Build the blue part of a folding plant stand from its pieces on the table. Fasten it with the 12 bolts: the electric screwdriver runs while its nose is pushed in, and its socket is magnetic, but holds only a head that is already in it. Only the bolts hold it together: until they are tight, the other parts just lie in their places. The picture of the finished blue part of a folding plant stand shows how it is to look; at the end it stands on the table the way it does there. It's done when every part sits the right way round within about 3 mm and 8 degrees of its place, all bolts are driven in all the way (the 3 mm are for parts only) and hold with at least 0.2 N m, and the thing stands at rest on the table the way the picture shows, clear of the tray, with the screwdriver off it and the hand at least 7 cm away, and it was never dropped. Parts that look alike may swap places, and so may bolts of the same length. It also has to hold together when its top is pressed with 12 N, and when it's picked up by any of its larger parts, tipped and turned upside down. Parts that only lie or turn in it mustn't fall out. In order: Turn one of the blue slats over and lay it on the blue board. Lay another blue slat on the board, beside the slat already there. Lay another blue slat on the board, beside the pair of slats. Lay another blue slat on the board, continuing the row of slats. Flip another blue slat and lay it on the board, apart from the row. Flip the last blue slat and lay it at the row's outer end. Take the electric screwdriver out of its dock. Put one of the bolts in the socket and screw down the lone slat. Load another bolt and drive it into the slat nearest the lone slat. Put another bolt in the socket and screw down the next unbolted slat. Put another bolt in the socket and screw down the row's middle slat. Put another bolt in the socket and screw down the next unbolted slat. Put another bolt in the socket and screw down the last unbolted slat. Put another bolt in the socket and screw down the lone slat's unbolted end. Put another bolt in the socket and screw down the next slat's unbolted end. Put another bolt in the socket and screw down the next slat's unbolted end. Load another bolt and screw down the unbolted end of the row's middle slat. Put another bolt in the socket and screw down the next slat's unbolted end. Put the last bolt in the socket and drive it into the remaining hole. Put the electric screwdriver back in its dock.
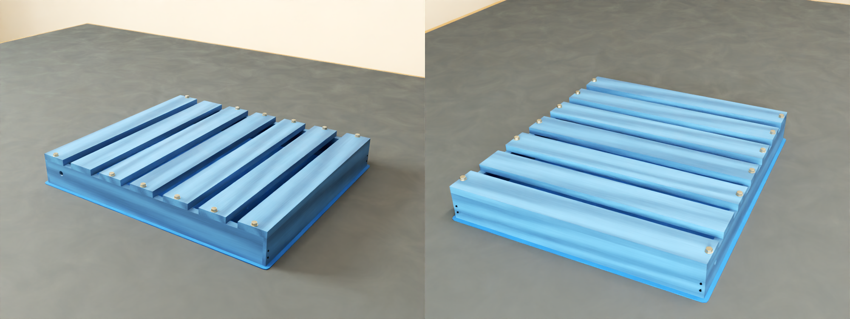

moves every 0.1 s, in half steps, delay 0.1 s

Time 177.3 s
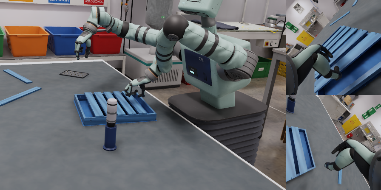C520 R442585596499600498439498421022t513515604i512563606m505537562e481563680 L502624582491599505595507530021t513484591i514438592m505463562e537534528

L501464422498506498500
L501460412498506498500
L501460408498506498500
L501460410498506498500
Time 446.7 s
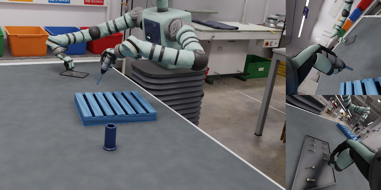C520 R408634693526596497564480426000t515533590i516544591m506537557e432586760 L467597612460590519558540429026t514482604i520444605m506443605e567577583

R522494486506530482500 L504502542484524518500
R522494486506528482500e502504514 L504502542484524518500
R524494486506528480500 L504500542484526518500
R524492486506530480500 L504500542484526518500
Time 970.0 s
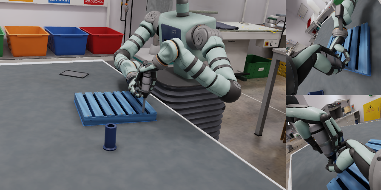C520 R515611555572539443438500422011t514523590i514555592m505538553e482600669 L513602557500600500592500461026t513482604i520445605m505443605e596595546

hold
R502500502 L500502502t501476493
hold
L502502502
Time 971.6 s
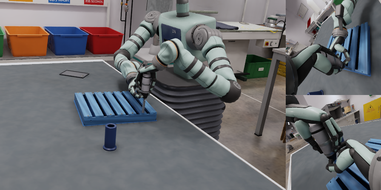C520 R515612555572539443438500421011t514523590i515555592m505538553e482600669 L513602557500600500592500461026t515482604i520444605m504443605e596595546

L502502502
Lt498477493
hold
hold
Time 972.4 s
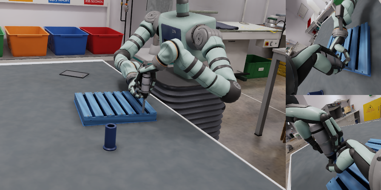C520 R515612555572539443438500422011t514523590i515555592m505538553e482600670 L513603557500600500592500461026t512482604i520445605m504442605e596595547

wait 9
Lm501512496
hold
hold
hold
hold
hold
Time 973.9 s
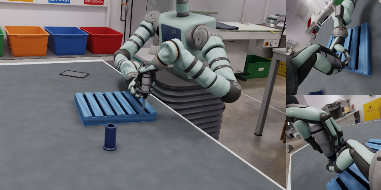C520 R515612555572539443438500422011t514523590i515555592m505538553e482600670 L513602557500600500592500461026t512482604i520445605m506442605e597595547

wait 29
Lt501477493
hold
hold
hold
hold
hold
hold
hold
hold
hold
hold
Ri503485491
hold
Rt501511496
Ri502485492
hold
hold
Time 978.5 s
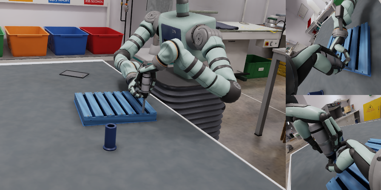C520 R514612555572540443438500422011t515523590i519555592m505538553e482600670 L513602557500600500592500461026t513482604i520445605m506442605e597595547

hold
hold
Ri498485491
Rt500512496
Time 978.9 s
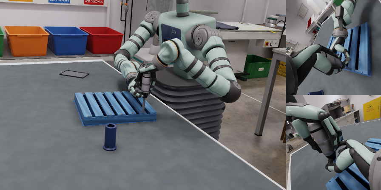C520 R514612555572539443438501422011t515523590i518555592m505538553e482600670 L513602557500600500592500461026t513482604i520445605m506442605e597595547

hold
hold
Rt502512495
hold
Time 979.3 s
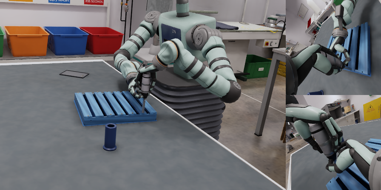C520 R515612555572539443438500422011t515523590i515554591m505538553e482600670 L513602557500600500592500461026t512482604i520445605m506442605e597595547

R502496502t501510497i502487494 L500500500
Rt500504499i501494498 L500498500t502477493
R502494502t500499500i500500501 L500496502
R500492504i500501500 L502496502
R494492508t500498500i500501499 L502496502
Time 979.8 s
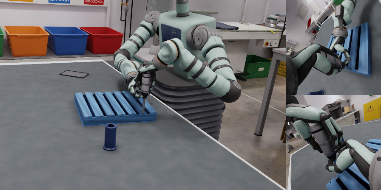C520 R515612555572539443438500422012t515522591i514556592m505538553e482600670 L513602557500600500592500461026t512482604i520445605m506442605e596595546

R484488518t500497500i500501499 L504496500m499513495
R472482528t499495500i499504499 L506498498502500502500
R462482542504504504500t499491501i499510500m500499504 L510500494506498508500
R456486554508506506500t498492500i499510500m500500505e460496544 L514502490510498512500
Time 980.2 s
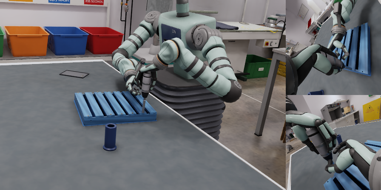C520 R510609559571540443437500422018t514518591i514559591m505538553e477601675 L514601556498600502592503461026t512482604i520445605m506442605e598596548

R452494566514510506500t498495500m500500505 L520504488512500516500
R449504576520514508500t499498499m500500505 L524504486514502520500
R449510580522516510500m500499504 L524506484516500522500e518546544
R451510582524516512500m500499503 L524506482518500520500
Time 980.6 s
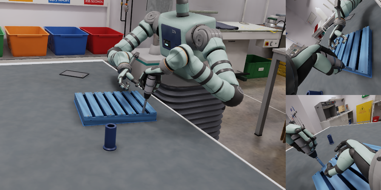C520 R498610574563551442430505429029t512511591i513568591m505537560e469602688 L518602553484598512590519462026t513482604i520445605m505442605e603605556

R451512582526516512500m500500502 L522504484516500518500
R451514582526516512500e468480556 L518504488512500516500
R449514584524516512500 L514498494508500510500
R449512584526518512500 L510490498504500506500
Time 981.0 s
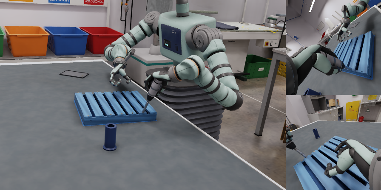C520 R487613592550567445421510440029t513511590i513568591m505537562e463599702 L522603550471593523587536465026t512482604i520445605m505442605e606610561

R449512584526518512500 L508480496
R449514584526518512500 L508472494
R449514584526518512500 L508468494
R449512584526516512500e480468550 L508466494e498484482
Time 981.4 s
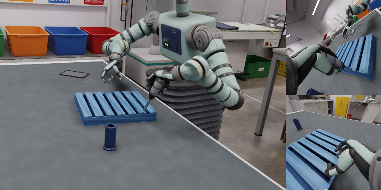C520 R475617611536580453412513454029t513511590i513568591m505537562e459595713 L523599549469592524586537465026t512482604i520445605m505443605e607607559

R449512584526516512500 L508470494
R449514582526518512500 L506478496
R449514582526518512500 L504488500
R449514584526518512500
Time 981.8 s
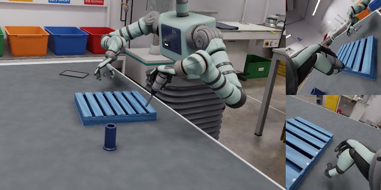C520 R464621629523591465406512468029t513511590i513568591m505537562e456588725 L525594547469592524586537465026t512482604i520445605m505443605e607604557

R449514584526518514500
R449516582526518514500 Lm499512496
R447516582526518512500
R449514582526518512500
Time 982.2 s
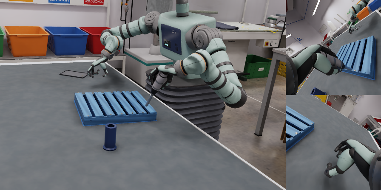C520 R452625647510597480402507483029t513511590i513568591m505537562e456583734 L525594547469592524586537465026t512482604i520445605m505443605e607604557

R453514574522518512500
R460512566520516510500
R470508550516512508500
R482504532510506504500e498488508
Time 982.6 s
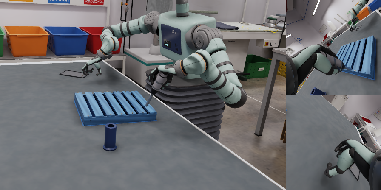C520 R442628662501600495400501496029t513511590i513568591m505537562e457580740 L525594547469592524586537465026t512482604i520445605m504443606e607604557

R492500518506504502500
hold
hold
hold
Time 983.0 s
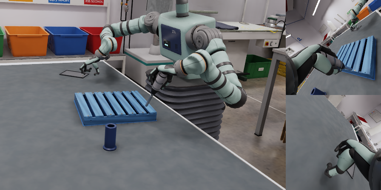C520 R440628665499600499400499498029t513511590i513568591m505537562e457579741 L525594547469592524586537465026t512482604i520445605m504443606e607605557

hold
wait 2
B500498500
B499488500
B499473500
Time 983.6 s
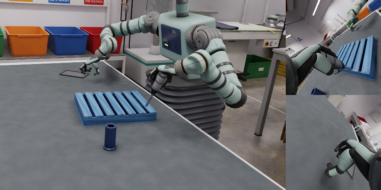C520 R440628666499600499400499498029t513511590i513568591m505537562e456579743 L524595547469592524586538465026t512482604i520445605m504443606e607605559

B498460500
B497452500
B498450500
B498455500
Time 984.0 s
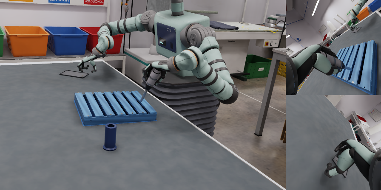C520 R432629684499600498400499498029t513511590i513568591m505537562e447578761 L516594566470592523586537465026t512482604i520445605m504443606e598605577

B498466500
Lt501476493 B499482499
hold
hold
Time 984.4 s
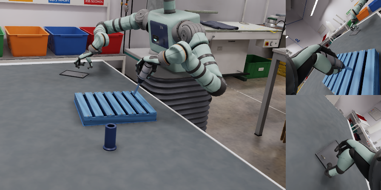C520 R426629695499600498400499498029t513511590i513568591m505537562e443579769 L511594577470592523586537465026t512482604i520445605m504443606e594605586

hold
hold
hold
hold
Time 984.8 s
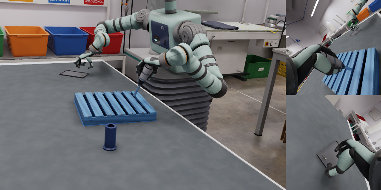C520 R427628694499600499400499498029t513511590i513568591m505537562e443579769 L511594575469592524586537465026t512482604i520445605m504443606e594605585

hold
hold
hold
hold
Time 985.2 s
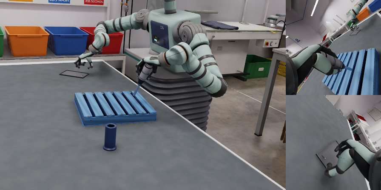C520 R427628694499600499400499498029t513511590i513568591m505537562e443579769 L511594576469592524586537465026t512482604i520445605m504443606e594605585

hold
hold
hold
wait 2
R500498502500498500500t501502500i500497500
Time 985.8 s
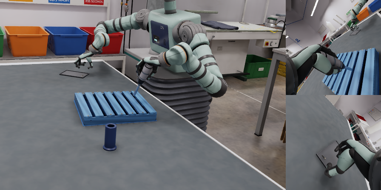C520 R427628694499600499400499498029t513511590i513568591m505537562e443579769 L511594576470592524586537465026t512482604i520445605m504443606e594605585

R498498500t502508500i501492500
R498498500t502512500i501488500
Ri501488500
Rt500507500i501488500
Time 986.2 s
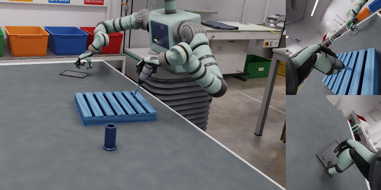C520 R426629694499600499400499497015t514519591i514558591m505537562e443579769 L511594576470592524586537465026t512482604i520445605m504443606e594605585

Ri500495500
Rt500504500i500495500
Rt500506500i500497500
Rt500498499i501496499
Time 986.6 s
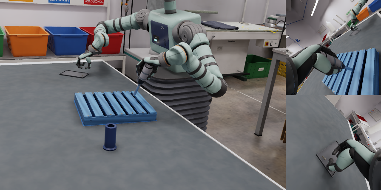C520 R426629694499600499400499497005t514526591i515550592m505537562e443579769 L511594576470592524586537465026t512482604i520445605m504443606e594605585

Rt501503497i502492496m500500498
R500500502t501508494i502488493m500500497
R500504500t502512494i502489493
R498512498t501509496i500494497m500500497
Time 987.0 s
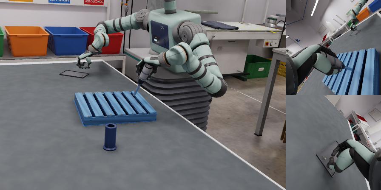C520 R426629694499600499400499497000t515531587i518541587m505537560e444579769 L511594576470592524586537465026t512482604i520445605m504443606e594605585

R496522496t500499503i499508504m500500503
R496528494t500499503i499508504
R498530496500498502500
R500526498i499503501
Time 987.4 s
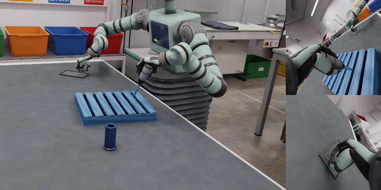C520 R425635692499600499400499497000t515531589i517547591m505537562e444583768 L511594576470592524586537465026t512482604i520445605m504443606e594605585

R500520500i499501501
R502512502i499500500
R502508502
R500504502
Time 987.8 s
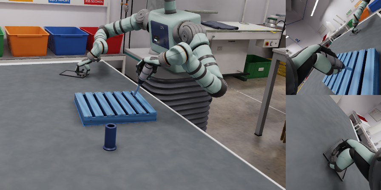C520 R425639692499600499400499497000t515531590i516549592m505537563e445585767 L511594576470592524586537465026t512482604i520445605m504443606e594605585

R498502502
R496502502t500499501
R494502502
R492500502t500499502
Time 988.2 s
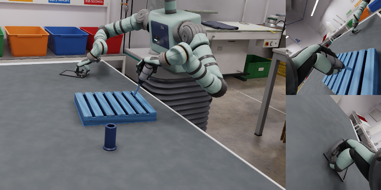C520 R424640692499600499400499497000t515531589i515549592m505537563e445585767 L511594576469592524586537465026t512482604i520445605m504443606e594605585

R494500502t500498502
R496500502
hold
hold
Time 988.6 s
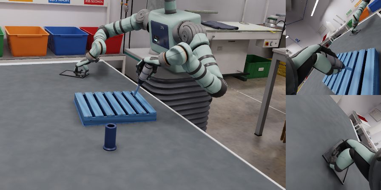C520 R423640692499600499400499497000t515530591i515549592m505537563e445585767 L511594576469592524586537465026t512482604i520445605m504443606e594605585

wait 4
R502502502t500502500i500498500
Rt500505500i501495500
hold
Rt500504500i500496500
